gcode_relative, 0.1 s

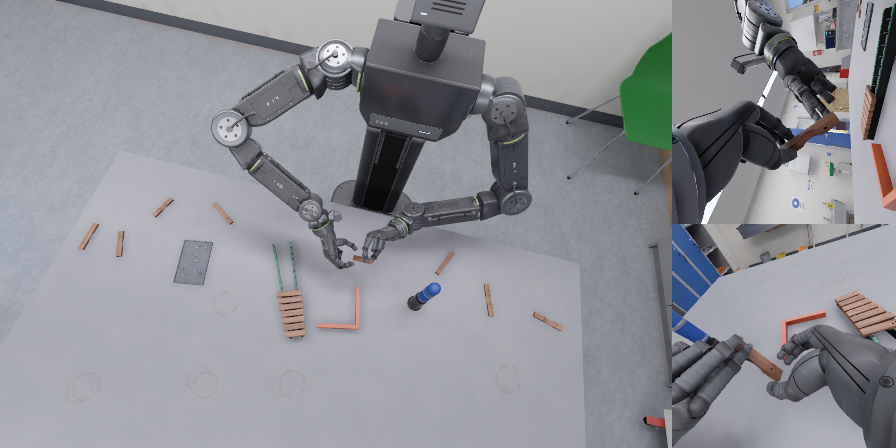R 430 -54 124, -15 82 -56, 95 -5 -32, 33, tips 13 17 104, 20 62 105, 5 62 105, -8 34 55, -18 33 50. L 440 -5 161, 95 -13 -29, -8 78 -62, 4, tips 13 -30 104, 21 -46 106, 5 -47 105, -8 -36 47, -18 -35 43. Base. Camera 781 -70 1137, -40 -5 -92, -24 97 5

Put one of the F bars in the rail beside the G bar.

T1 G91 G1 X-0.2 Y2.0 Z-1.7 A0.0 B0.0 C0.0 S33.0
T2 G91 G1 X0.0 Y0.0 Z0.0 A0.0 B0.0 C0.0 S0.0
